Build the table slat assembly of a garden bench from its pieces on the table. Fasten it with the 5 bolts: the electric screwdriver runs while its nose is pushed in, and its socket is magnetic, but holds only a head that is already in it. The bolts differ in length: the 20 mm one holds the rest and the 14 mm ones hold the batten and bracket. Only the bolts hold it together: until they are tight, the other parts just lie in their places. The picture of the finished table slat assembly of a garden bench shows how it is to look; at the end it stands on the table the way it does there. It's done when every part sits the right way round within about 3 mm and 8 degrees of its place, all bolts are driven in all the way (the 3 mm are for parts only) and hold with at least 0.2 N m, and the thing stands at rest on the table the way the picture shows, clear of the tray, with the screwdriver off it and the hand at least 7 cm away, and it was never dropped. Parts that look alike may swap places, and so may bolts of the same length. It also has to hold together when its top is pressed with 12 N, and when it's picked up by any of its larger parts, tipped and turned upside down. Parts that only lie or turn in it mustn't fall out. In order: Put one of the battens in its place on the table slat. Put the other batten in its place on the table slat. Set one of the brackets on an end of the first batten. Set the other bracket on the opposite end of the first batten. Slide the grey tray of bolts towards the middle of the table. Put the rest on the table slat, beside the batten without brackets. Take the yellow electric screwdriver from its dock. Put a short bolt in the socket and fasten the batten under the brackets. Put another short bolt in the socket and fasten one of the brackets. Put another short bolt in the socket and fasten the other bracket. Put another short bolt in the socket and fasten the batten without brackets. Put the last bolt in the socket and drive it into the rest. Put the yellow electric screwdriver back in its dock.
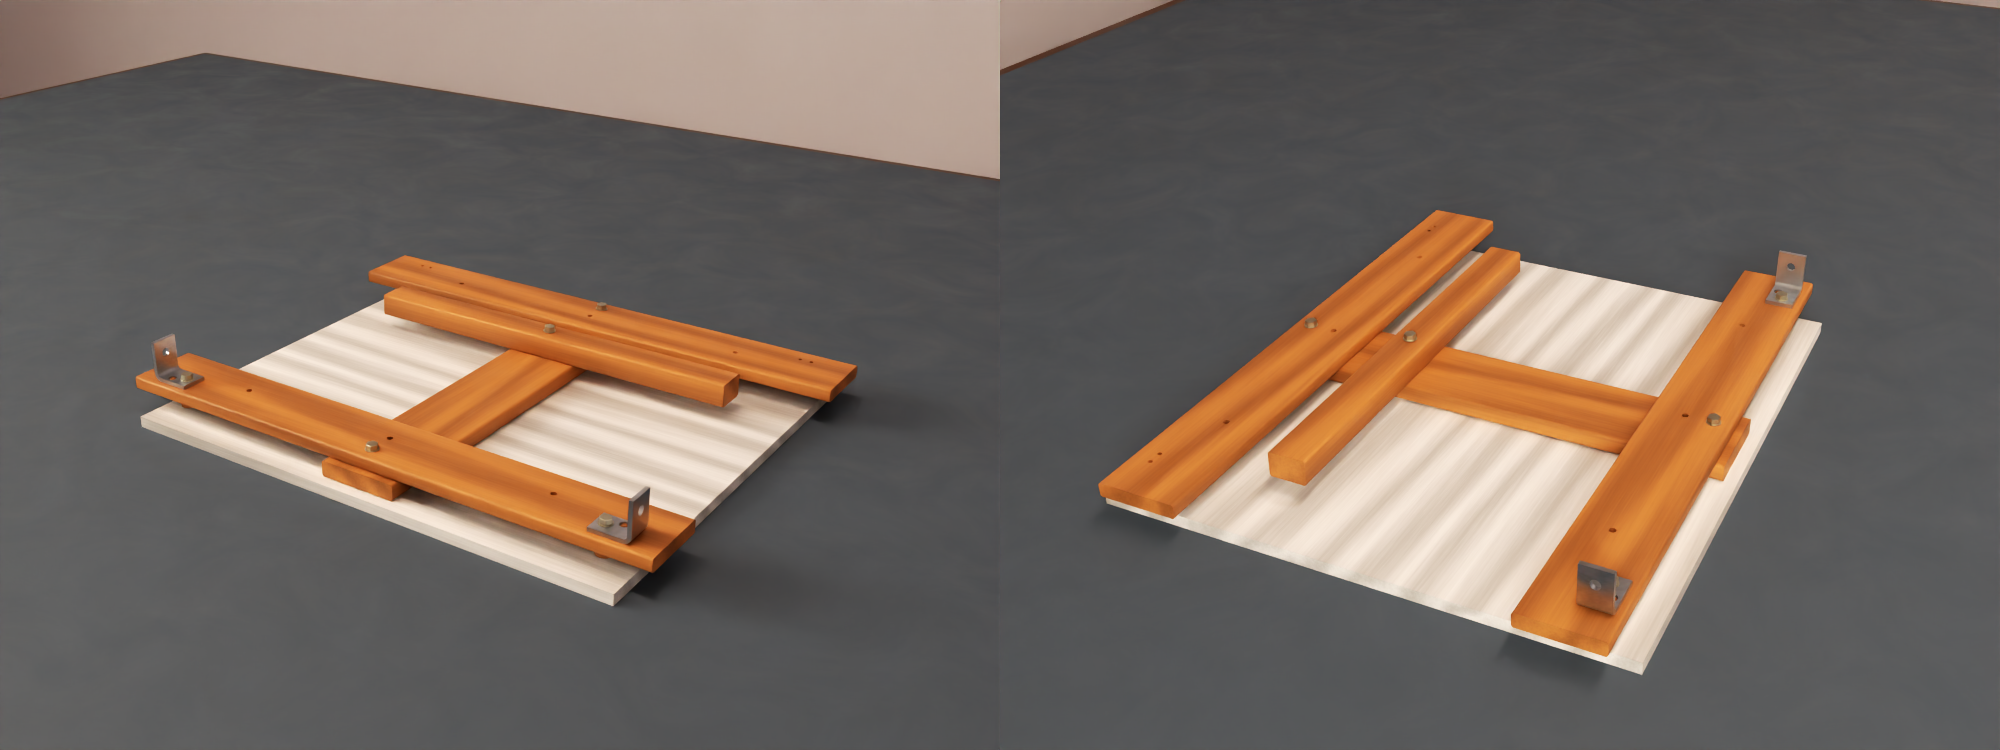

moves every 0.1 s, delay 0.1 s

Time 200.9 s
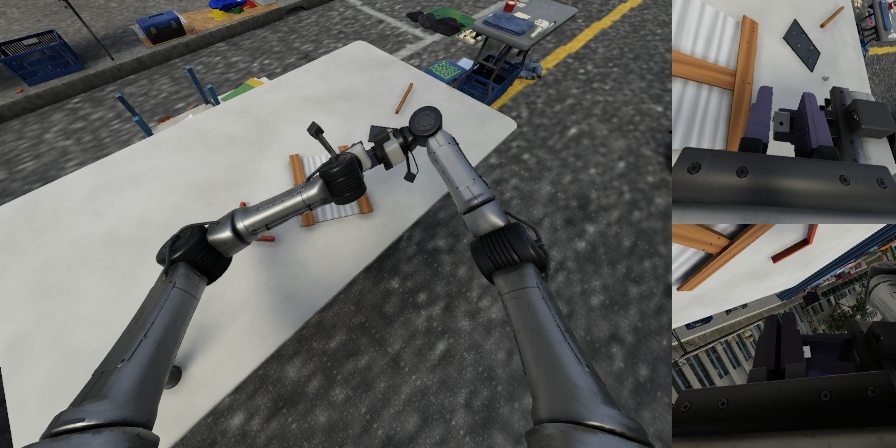C562 R516616355417552483501471404002e584604287 L511608357513549586584448517023e432607288 E500562

L500500500
hold
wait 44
R500500500500500500515
R500500500500500500509
hold
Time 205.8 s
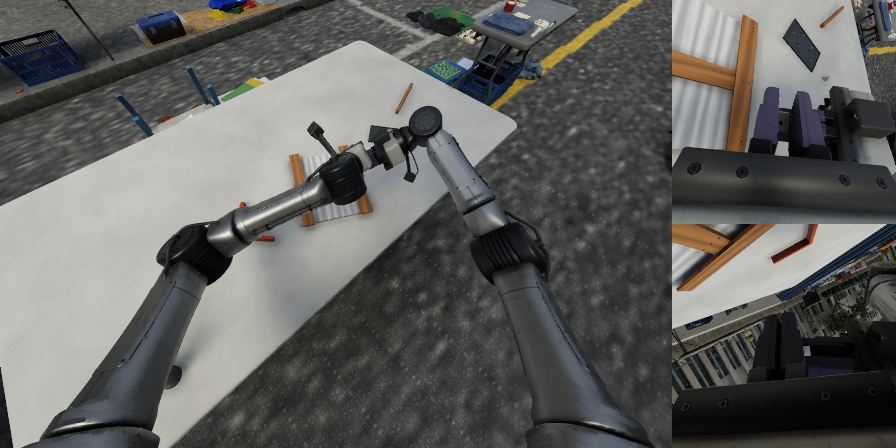C562 R516616355417552483501471404002e584604287 L511608357513549586584448517013e432607288 E500562

hold
hold
hold
R501500500
R502498500
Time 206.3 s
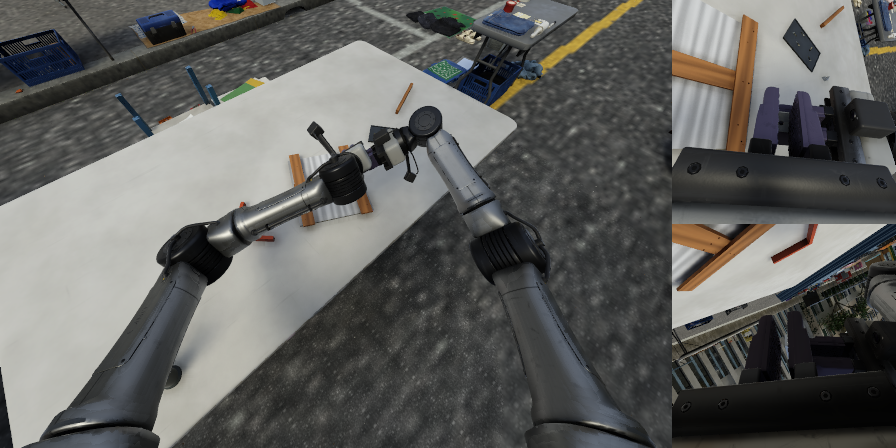C562 R516616355417552483501471404011e584604287 L511608357513549586584448517013e432607288 E500562

R506496501
R511493502
R517490503501500500500 L501501500500501502500
R523487501503499499500 L502503499499504507500
R528487497506497497500 L503506498499507513500e498488505
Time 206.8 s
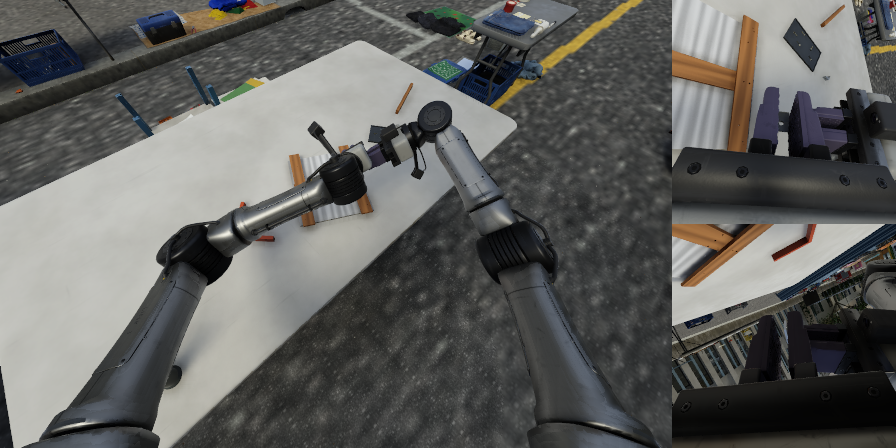C562 R523612356417553484501472404011e588601287 L512608357513550586586451515013e432607288 E500562

R532488491512494495500 L504509497498511520500
R532491484517490492500 L505511496497515525500
R532495477522487490500 L506512496496518529500
R531498472524485488500 L507513495496519530500
R530499469525483487500 L507513495496521530500e505477508
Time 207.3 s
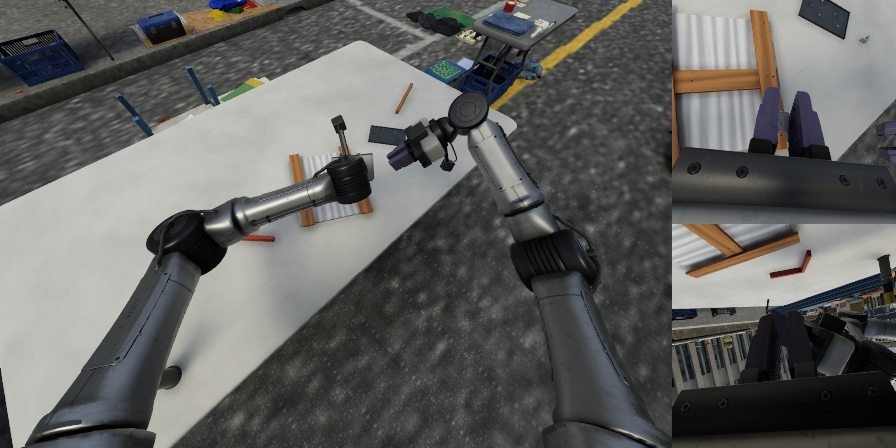C562 R540608347428569490517503402011e605600280 L514614355511559580599494490013e433598292 E500562

R530498469525481487500 L507513494495522529500
R530498470524480486500 L506512495495522528500
R530498470522479485500 L507513495495523528500
R530498470521478484500 L507513495495524527500
R530498470520478484500 L507513495495524526500
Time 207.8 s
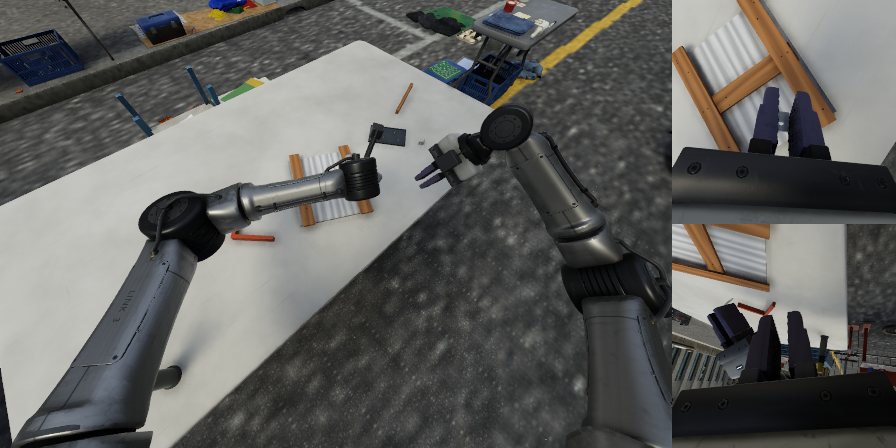C562 R555607331451587502555532423011e622597268 L518621353508571570578539451013e436588295 E500562

R530497470518477483500 L506512495494525525500e510482504
R531497470517477482500e528484475 L506512495494526525500
R531497470515476482500 L506512495494527524500
R531497469514476481500 L507513494494528524500
R531497469512476480500 L507513494493528523500
